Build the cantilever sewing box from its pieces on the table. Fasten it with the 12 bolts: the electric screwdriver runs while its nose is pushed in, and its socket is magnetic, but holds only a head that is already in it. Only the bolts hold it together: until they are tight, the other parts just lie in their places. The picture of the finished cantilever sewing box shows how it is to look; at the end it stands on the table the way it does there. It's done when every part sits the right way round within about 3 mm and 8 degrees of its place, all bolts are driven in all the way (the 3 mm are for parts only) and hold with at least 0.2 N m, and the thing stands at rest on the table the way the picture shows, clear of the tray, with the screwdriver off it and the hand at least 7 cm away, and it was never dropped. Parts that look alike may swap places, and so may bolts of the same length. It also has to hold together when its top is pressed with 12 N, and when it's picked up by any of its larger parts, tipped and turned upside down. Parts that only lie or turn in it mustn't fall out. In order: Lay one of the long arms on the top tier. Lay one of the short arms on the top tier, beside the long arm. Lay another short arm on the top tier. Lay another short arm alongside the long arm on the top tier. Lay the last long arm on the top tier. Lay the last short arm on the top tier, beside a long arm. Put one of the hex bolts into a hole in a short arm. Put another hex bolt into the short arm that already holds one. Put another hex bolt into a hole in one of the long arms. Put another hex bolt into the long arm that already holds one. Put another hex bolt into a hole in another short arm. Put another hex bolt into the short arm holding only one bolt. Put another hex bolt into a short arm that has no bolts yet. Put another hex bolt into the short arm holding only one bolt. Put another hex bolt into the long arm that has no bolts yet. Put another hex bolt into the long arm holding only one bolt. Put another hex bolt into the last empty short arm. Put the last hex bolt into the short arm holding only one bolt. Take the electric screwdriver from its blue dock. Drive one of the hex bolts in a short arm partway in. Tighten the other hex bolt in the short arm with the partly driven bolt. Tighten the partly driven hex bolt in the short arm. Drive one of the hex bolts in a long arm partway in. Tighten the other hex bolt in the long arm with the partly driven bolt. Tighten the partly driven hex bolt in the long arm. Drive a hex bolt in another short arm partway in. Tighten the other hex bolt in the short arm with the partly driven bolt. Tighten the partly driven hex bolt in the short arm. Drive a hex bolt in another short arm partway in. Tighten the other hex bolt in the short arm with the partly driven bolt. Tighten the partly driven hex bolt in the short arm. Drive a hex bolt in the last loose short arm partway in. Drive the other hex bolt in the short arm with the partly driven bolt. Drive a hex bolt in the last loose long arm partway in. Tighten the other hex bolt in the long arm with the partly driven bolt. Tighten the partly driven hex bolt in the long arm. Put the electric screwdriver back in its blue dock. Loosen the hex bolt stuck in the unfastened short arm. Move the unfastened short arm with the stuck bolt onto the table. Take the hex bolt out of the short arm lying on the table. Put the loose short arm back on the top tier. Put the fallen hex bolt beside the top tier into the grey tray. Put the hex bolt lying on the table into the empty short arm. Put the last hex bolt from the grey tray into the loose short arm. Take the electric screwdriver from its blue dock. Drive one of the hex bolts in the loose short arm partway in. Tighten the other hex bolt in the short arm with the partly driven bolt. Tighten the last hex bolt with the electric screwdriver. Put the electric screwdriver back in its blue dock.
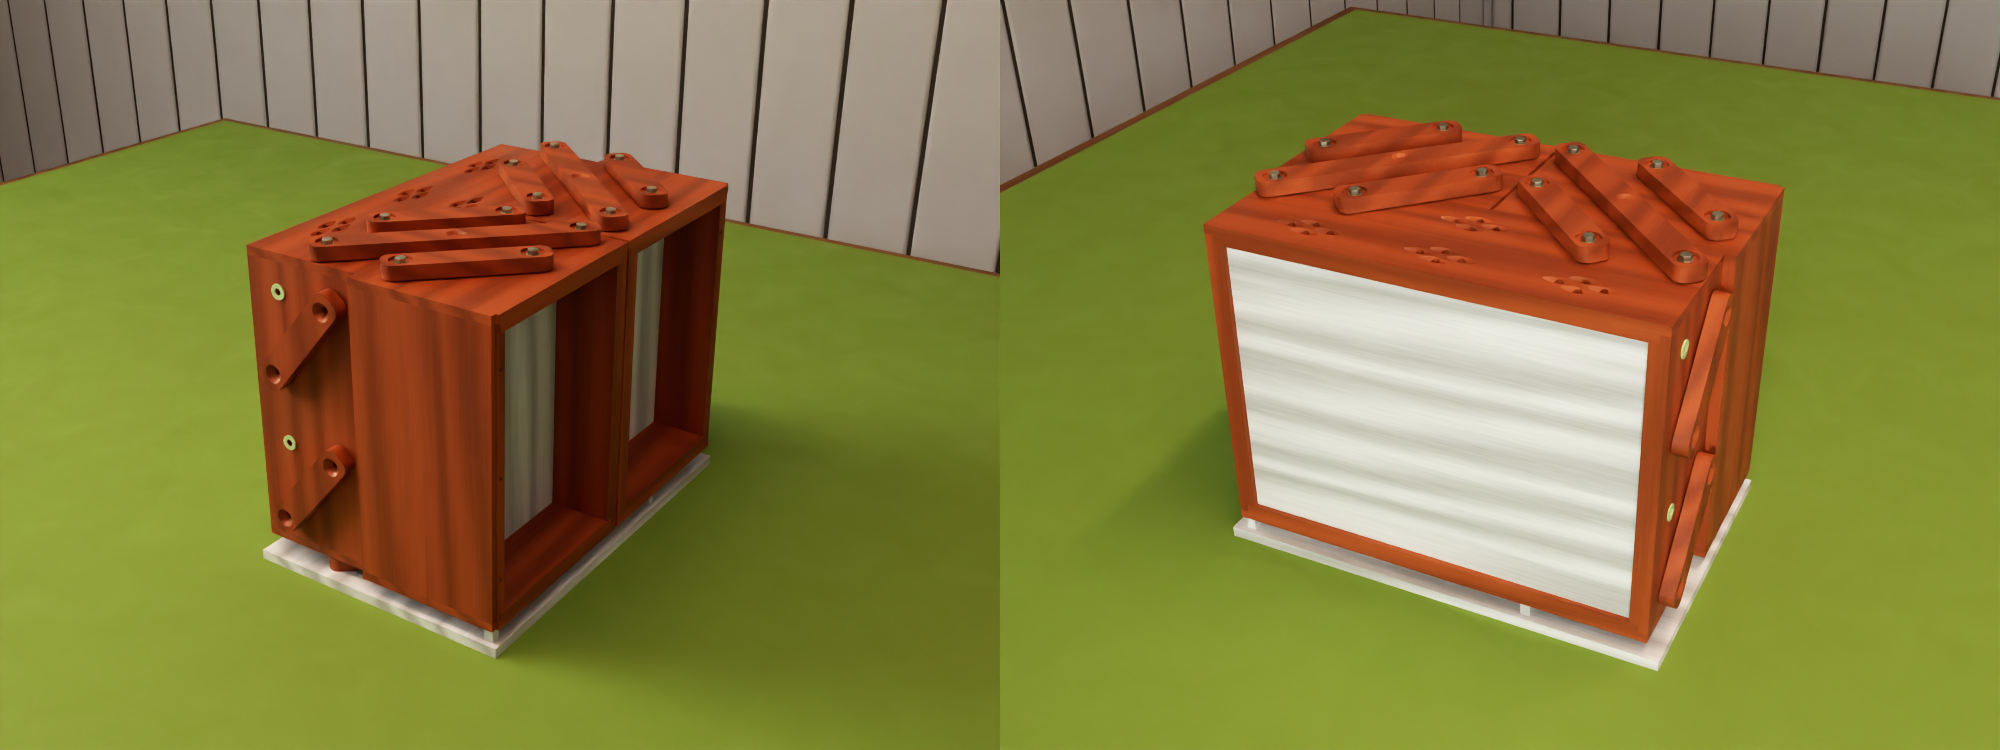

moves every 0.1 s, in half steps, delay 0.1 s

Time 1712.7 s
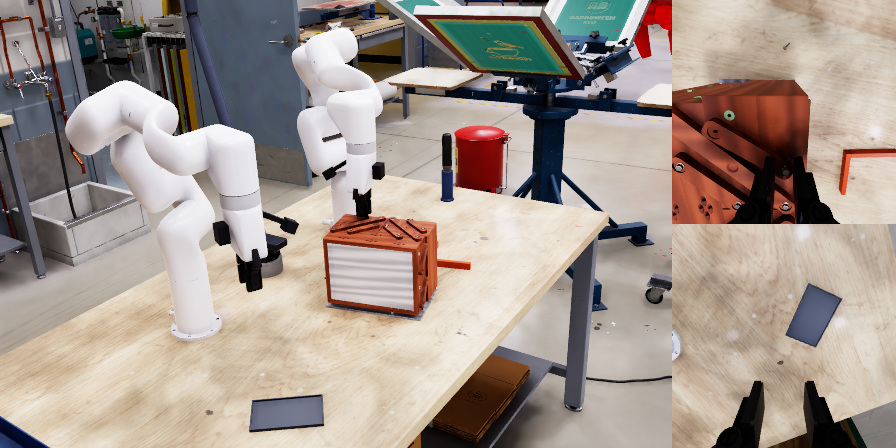C523 R446658557500600499544499410034e369591631 L505672676499600499541501591016e477589777

L500502500500540500500
L500500502500538500500
L500500502500540500500
L500500500500540500500
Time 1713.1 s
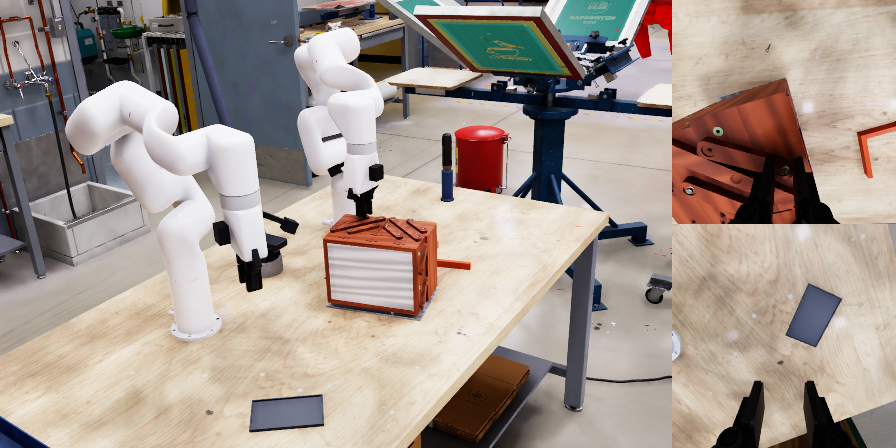C523 R446658557500600499544499410034e369591631 L505673676498600500566501575016e478589777

L500500500500540500500
L500498500500540500500
L502498500500538500500
L498502500500540500500
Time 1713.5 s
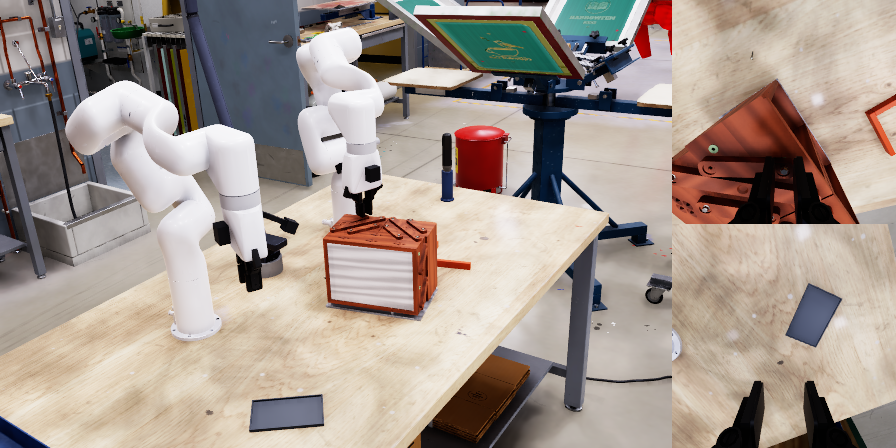C523 R446658557500600499544499410034e369591631 L505672676498600500584501554016e480589778

L500500500500540500500
L500500500500540500500
L500500500500540500500
L500500500500540500500
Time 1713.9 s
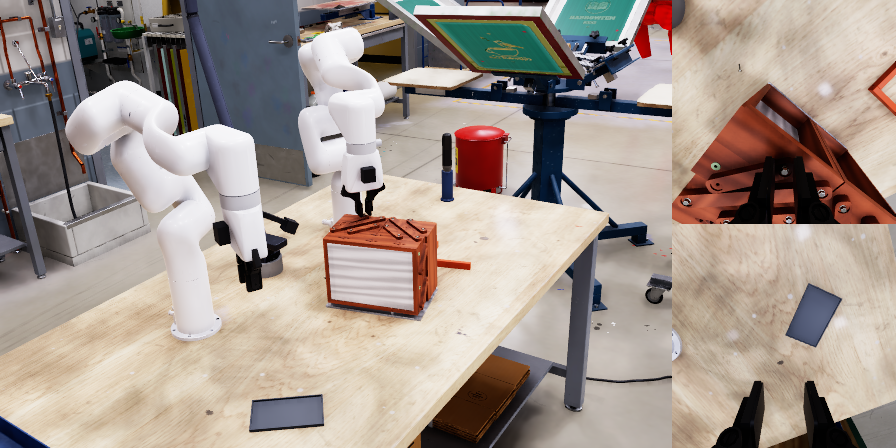C523 R446658557500600499544499410034e369591631 L505672676498600500596501528016e481588778

L500500500500540500500
L500500500500540500500
L500500500500540500500
L500500500502540500500
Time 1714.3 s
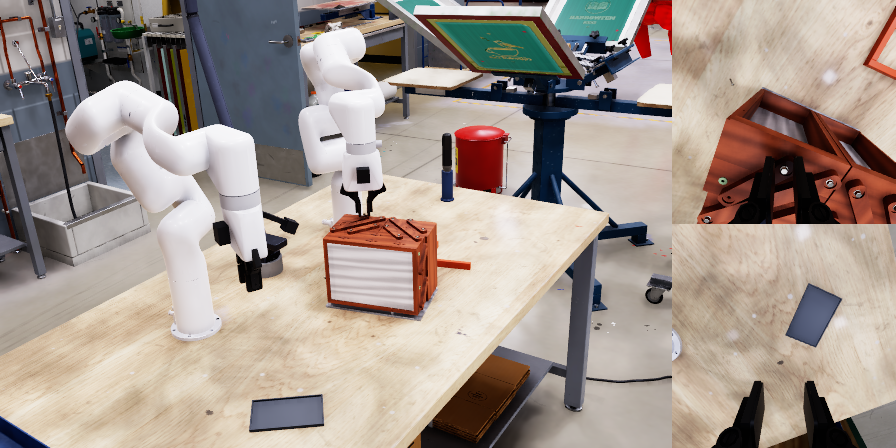C523 R446658557500600499544499410034e369591631 L505672676499600500600501499016e483588778

L500500500502540500500
L500500500500540500500
L500500500500540500500
L502500500500538500500
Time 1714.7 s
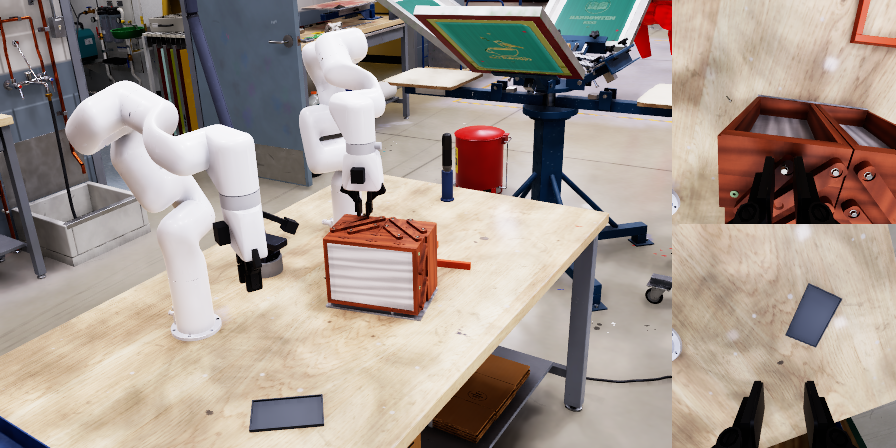C523 R446658557500600499544499410034e369591631 L505672676499600501596501470016e484588778

L500500500500540500500
L500500500500540500500
L500500502500540500500
L500500500500540500500
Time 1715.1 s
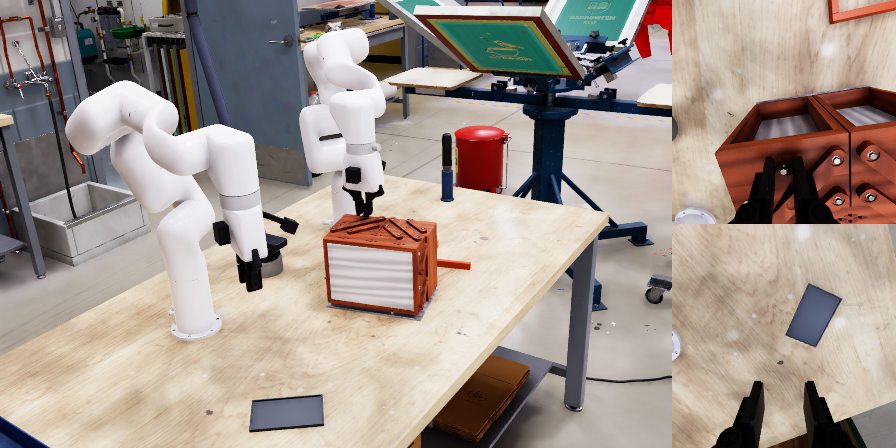C523 R446658557500600499544499410034e369591631 L505672676499600502583501445016e485588778

L500500500500540500500
L500500500500540500500
L500500500500540500500
L500500500500540500500
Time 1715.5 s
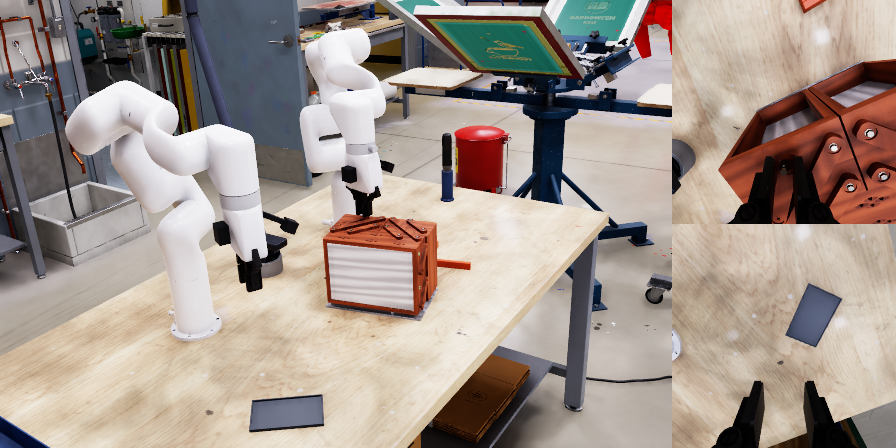C523 R446658557500600499544499410034e369591631 L505672676500600501564501423016e486588779

L500500500500540500500
L500500500500538500500
L502500500500536500500
L500500500500532500500
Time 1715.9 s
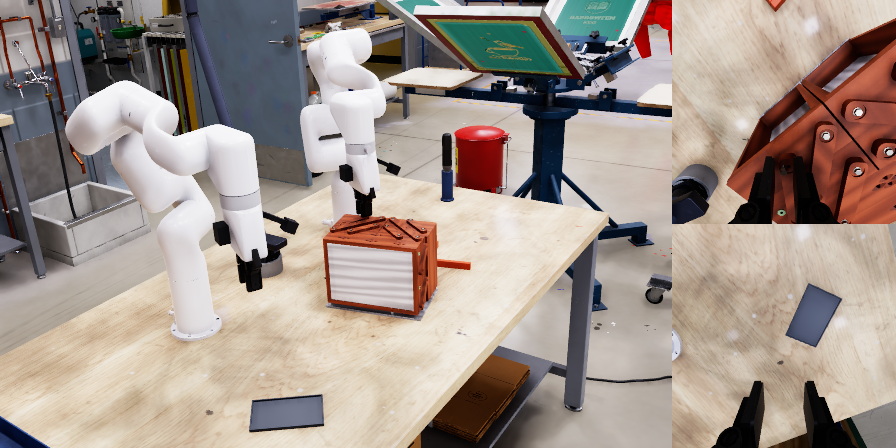C523 R446658557500600499544499410034e369591631 L505672676500600501540501408016e487588779

L500500500500522500500
L500500500500512500500
hold
hold
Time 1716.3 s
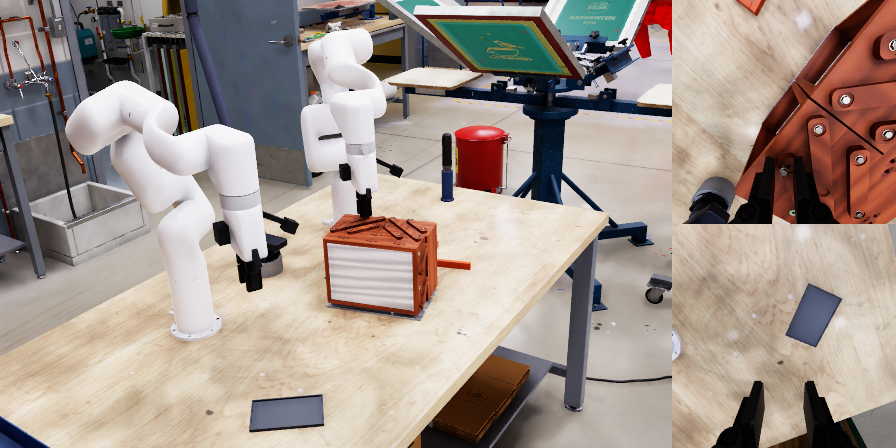C523 R446658557500600499544499410034e369591631 L505672676501600501524501403016e488588779

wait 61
L498500500
hold
hold
hold
hold
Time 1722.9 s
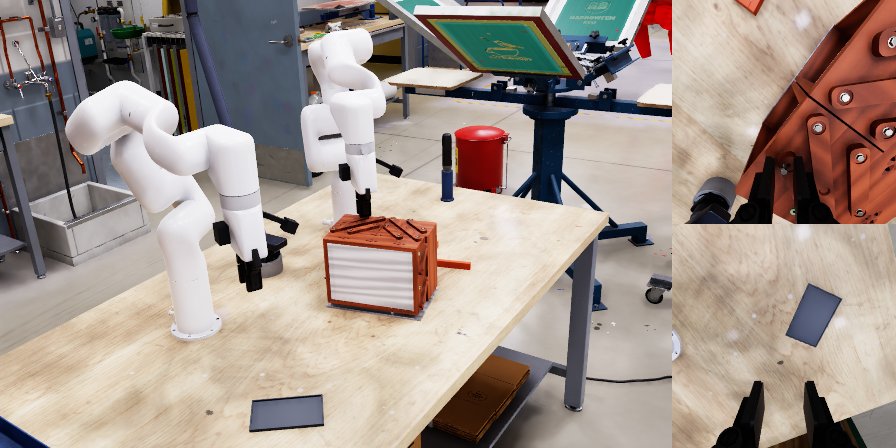C523 R446658557500600499544499410034e369591631 L504672676501600501523501403016e488588779

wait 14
L500500500500500500484
hold
hold
hold
hold
hold
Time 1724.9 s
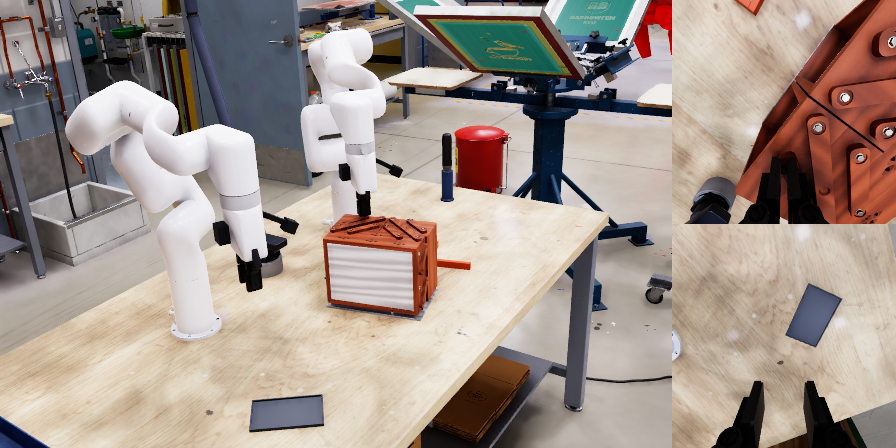C523 R446658557500600499544499410034e369591631 L504672676501600501523501403006e488588779

hold
hold
hold
hold
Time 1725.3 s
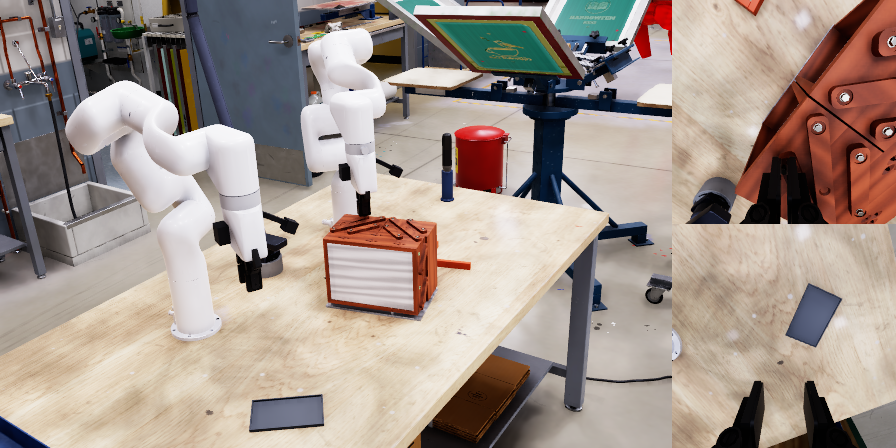C523 R446658557500600499544499410034e369591631 L504672676501600501523501403005e488588779

hold
hold
hold
hold
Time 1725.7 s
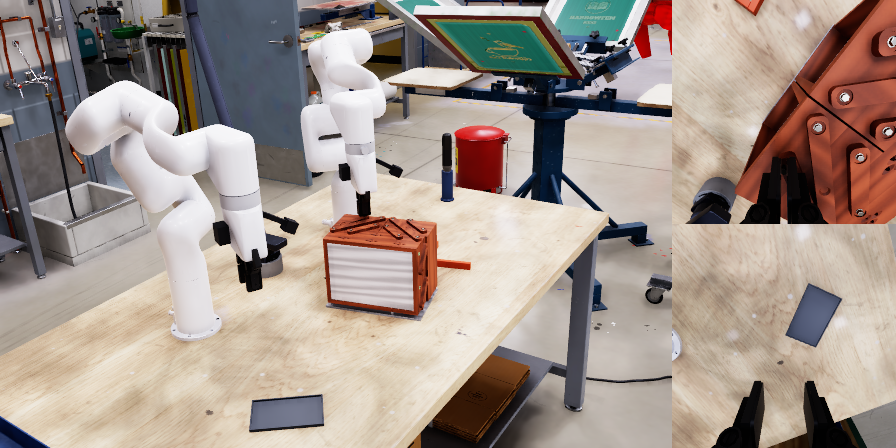C523 R446658557500600499544499410034e369591631 L504672676501600501523501403005e488588779

hold
hold
hold
hold
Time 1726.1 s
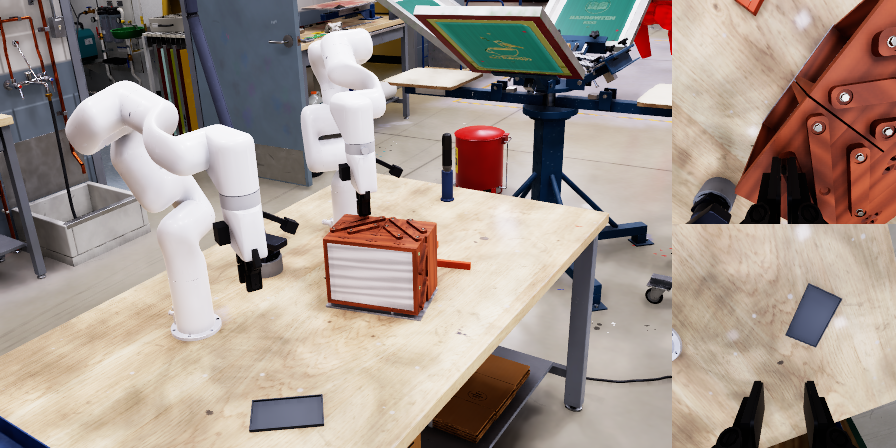C523 R446658557500600499544499410034e369591631 L504672676501600501523501403005e488588779

hold
hold
hold
hold
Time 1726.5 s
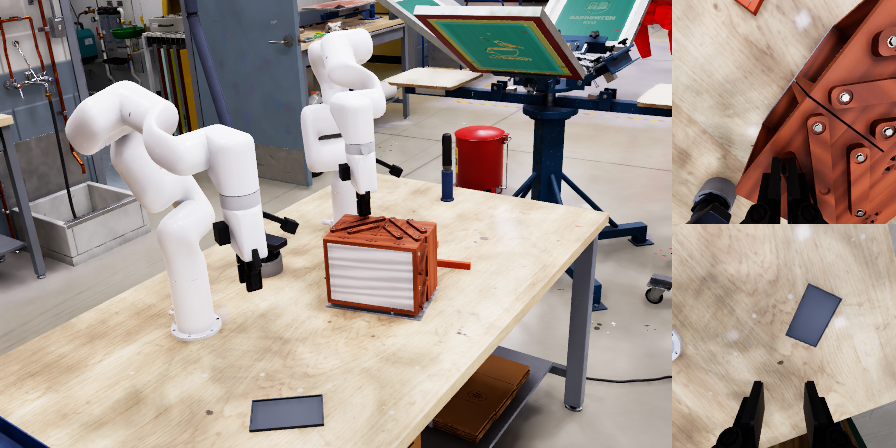C523 R446658557500600499544499410034e369591631 L504672676501600501523501403005e488588779

hold
L502502500500494500500
L502502500500486500500
L500502500500478500500
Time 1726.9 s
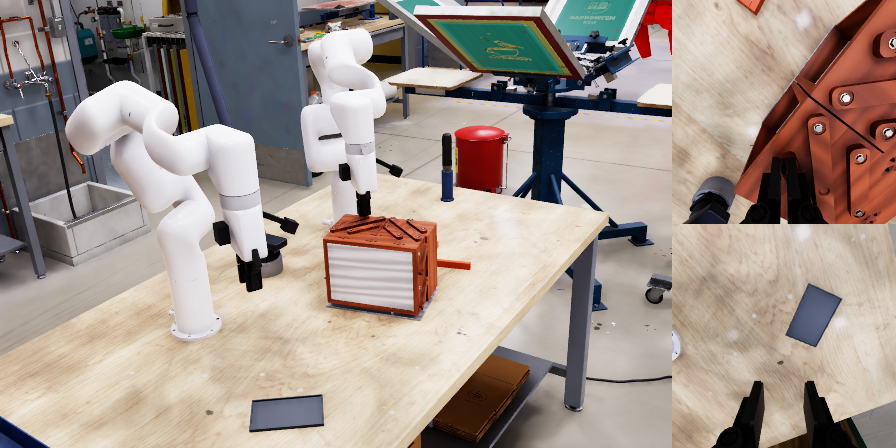C523 R446658557500600499544499410034e369591631 L504672676500600501525501403005e488588779

L500502500500474500500
L500502500500474500500
L500502500500474500500
L500502500500480500500
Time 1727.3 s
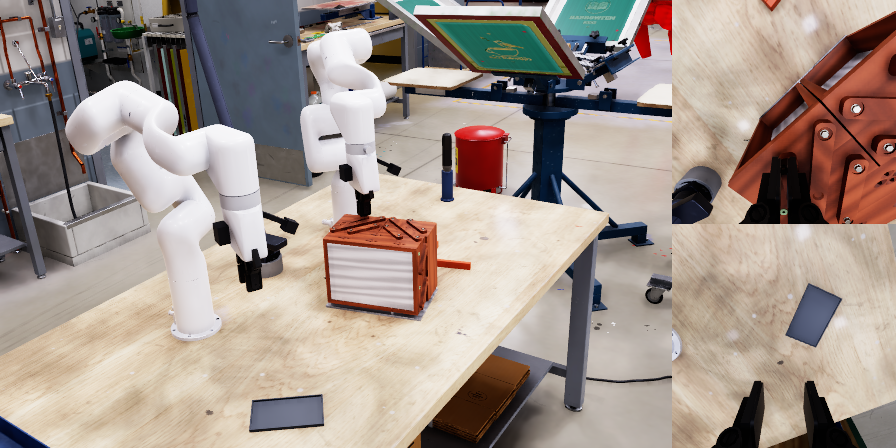C523 R446658557500600499544499410034e369591631 L505672676500600501541501409005e487588779

L500502500500488500500
hold
hold
hold
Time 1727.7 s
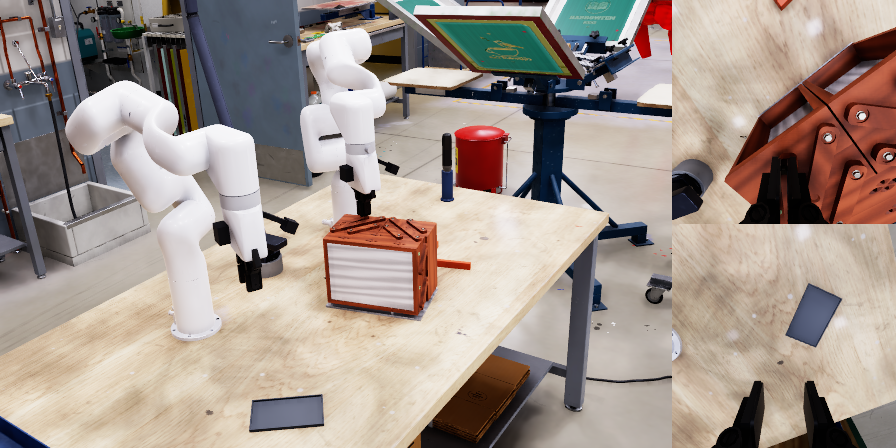C523 R446658557500600499544499410034e369591631 L505672676500600501548501412005e487588779

hold
hold
hold
hold
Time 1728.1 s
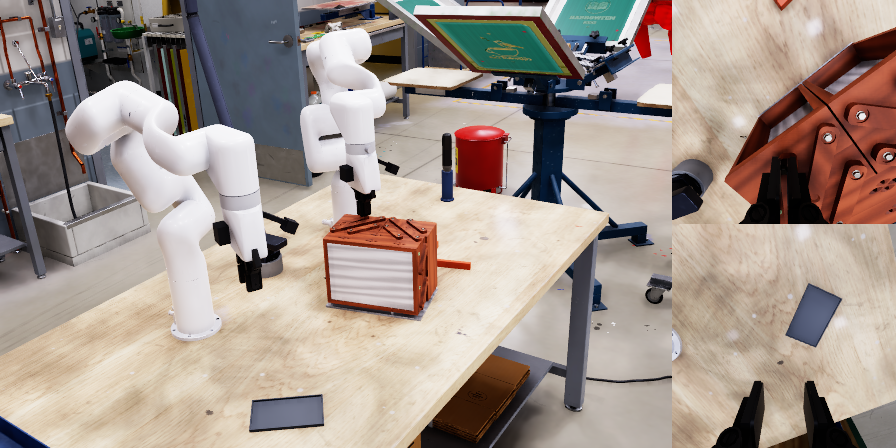C523 R446658557500600499544499410034e369591631 L505672676500600501548501412005e487588779

hold
hold
hold
hold
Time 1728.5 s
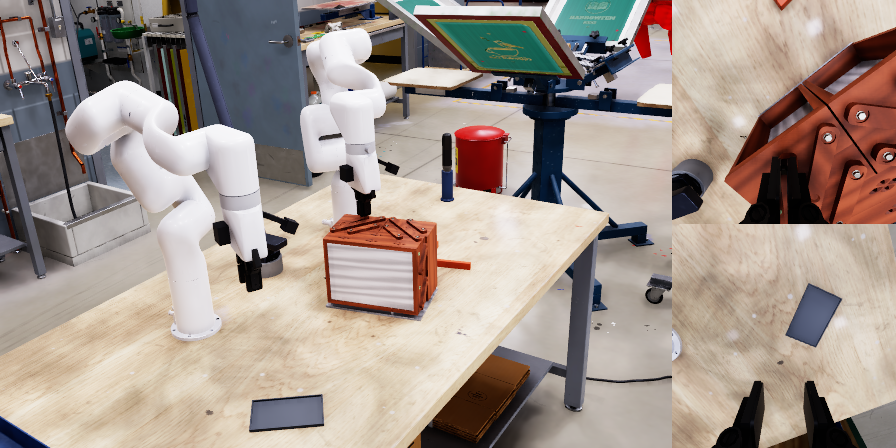C523 R446658557500600499544499410034e369591631 L505672676500600501548501412005e487588779

hold
hold
hold
L500502500500498500500
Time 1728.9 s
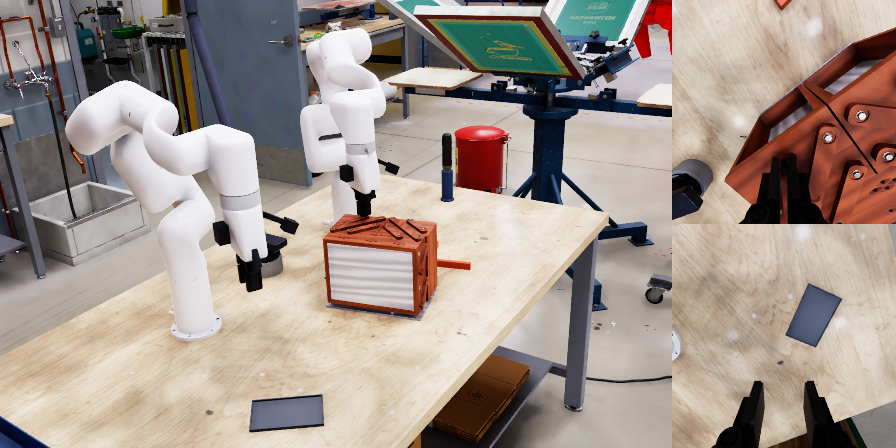C523 R446658557500600499544499410034e369591631 L505672676500600501548501412005e487588779

L500502500500490500500
L500502500500480500500
L500502500500476500500
L500502500500474500500
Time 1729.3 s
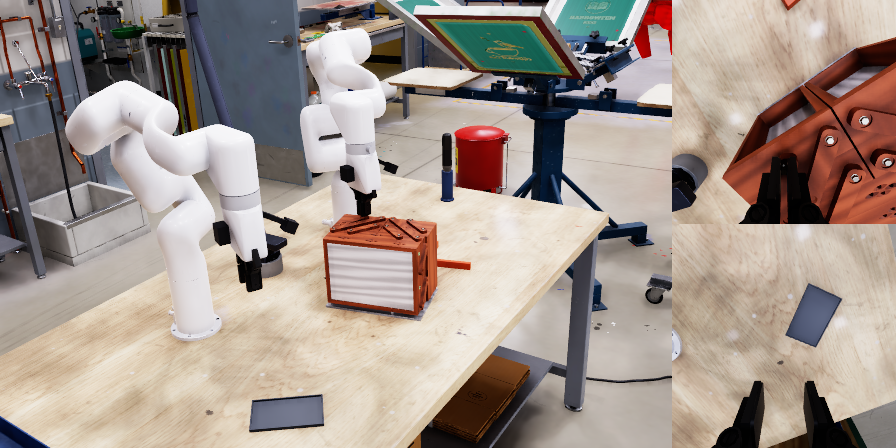C523 R446658557500600499544499410034e369591631 L505672676500600501556501417005e487588779

L500502500500474500500
L500502500500478500500
L500502500500488500500
hold
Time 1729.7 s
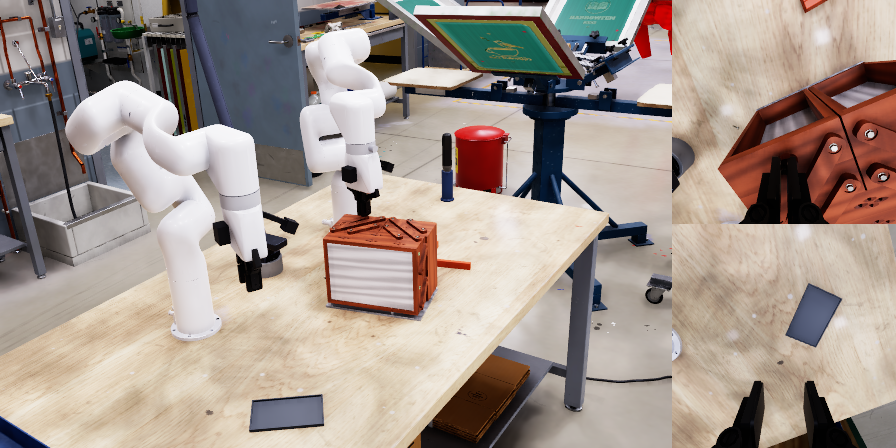C523 R446658557500600499544499410034e369591631 L505672676500600501568501427005e486588779

hold
hold
hold
hold
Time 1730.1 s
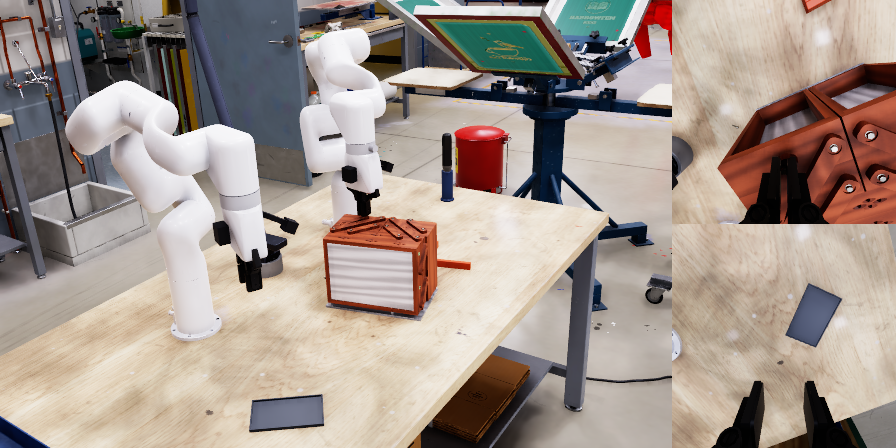C523 R446658557500600499544499410034e369591631 L505672676500600501569501428005e486588779

hold
hold
hold
hold
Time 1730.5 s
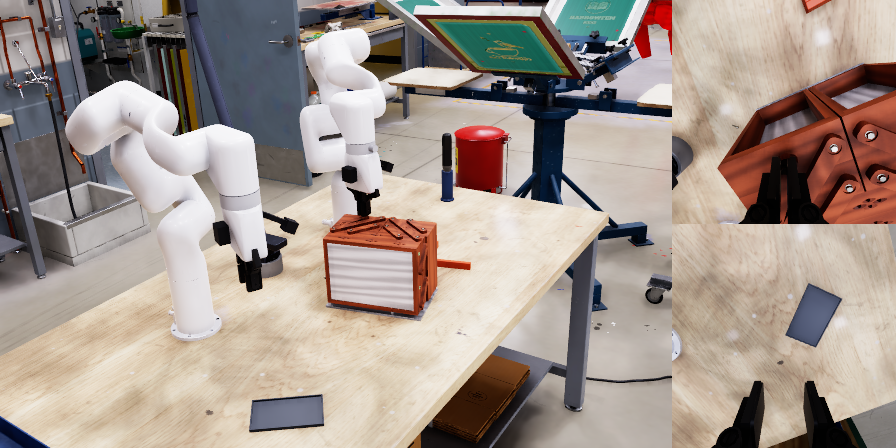C523 R446658557500600499544499410034e369591631 L505672676500600501569501427005e486588779

hold
hold
hold
hold
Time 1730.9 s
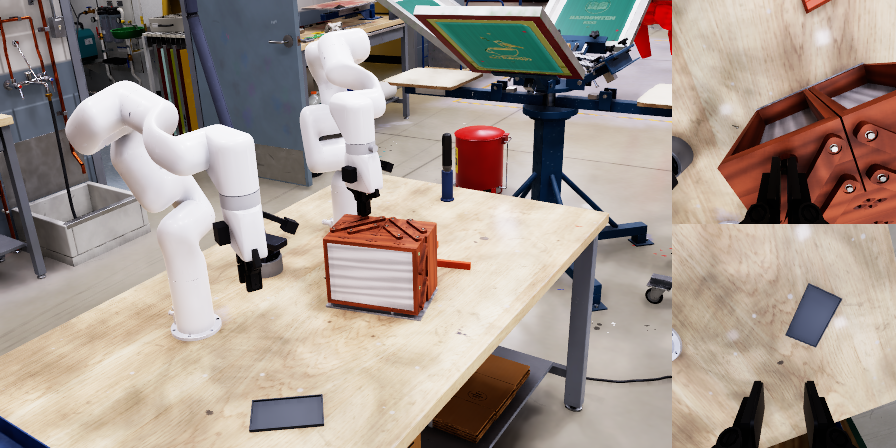C523 R446658557500600499544499410034e369591631 L505672676500600501569501427005e486588779

hold
hold
L500502500500494500500
L500502502500486500500
L500502502500478500500
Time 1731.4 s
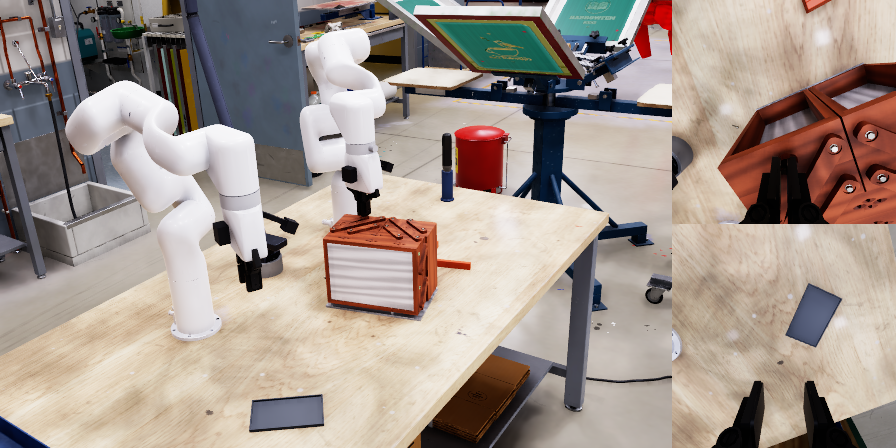C523 R446658557500600499544499410034e369591631 L505672676500600501570501428005e486588779

L500502502500476500500
L500502500500474500500
L500502500500474500500
L500502500500480500500
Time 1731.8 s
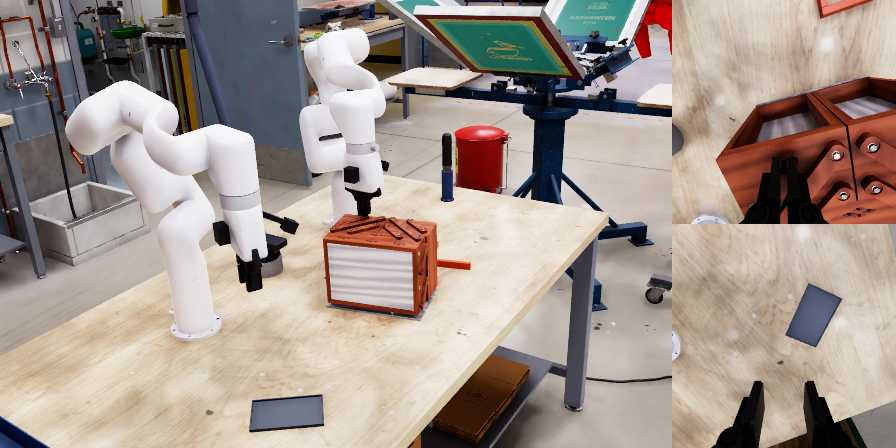C523 R446658557500600499544499410034e369591631 L505672676499600501580501441005e485588779

hold
hold
hold
hold
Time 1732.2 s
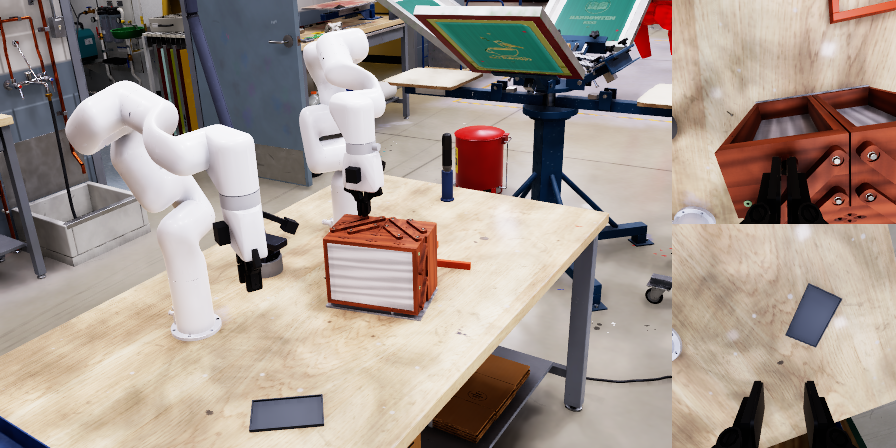C523 R446658557500600499544499410034e369591631 L505672676499600501585501448005e485588779

hold
hold
hold
hold
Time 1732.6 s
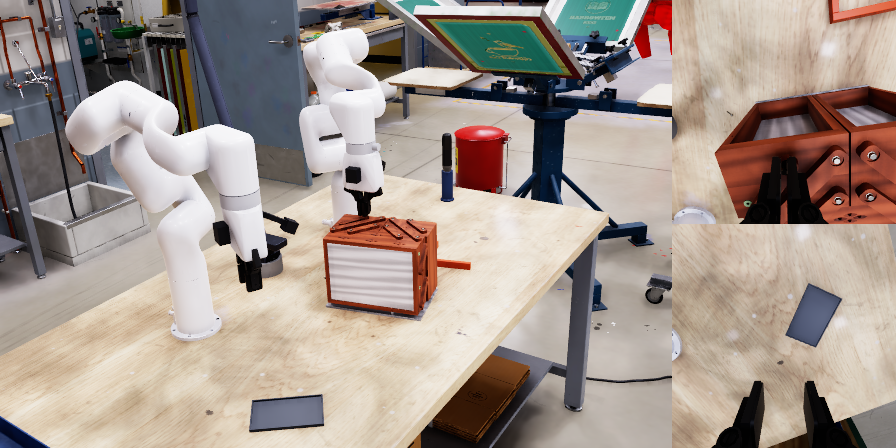C523 R446658557500600499544499410034e369591631 L505672676499600501585501448005e485588779

hold
hold
hold
hold
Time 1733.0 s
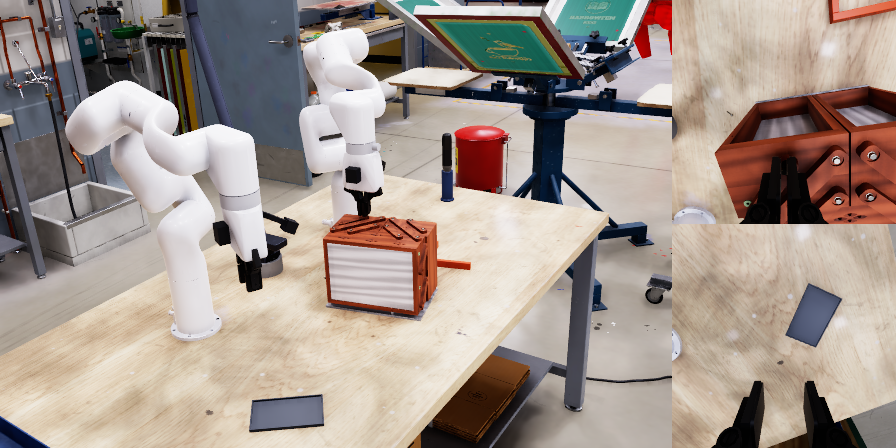C523 R446658557500600499544499410034e369591631 L505672676499600501585501448005e485588779

hold
hold
hold
L498502500502496500500
